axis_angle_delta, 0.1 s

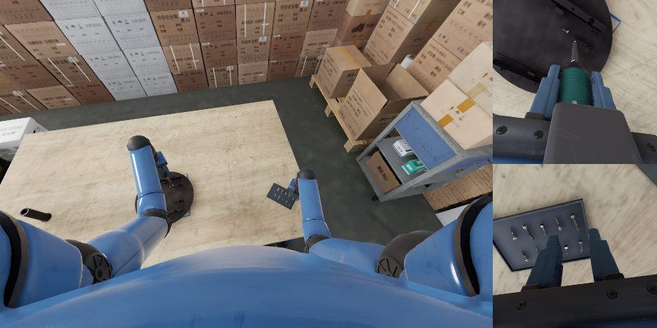R 440 -260 55, -1 1 -100, -56 -83 0, 34. L 518 391 195, 0 0 -100, 50 -86 0, 36. Base. Camera 98 -1 993, 50 -1 -87, -2 -100 0

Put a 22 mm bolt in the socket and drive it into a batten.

right position: -0.1 -0.2 0.0; rotation: 0.00 0.20 0.98 2.6
left position: 0.0 0.0 0.1; gripper: 2.7
base: 0.0 0.0 0.0
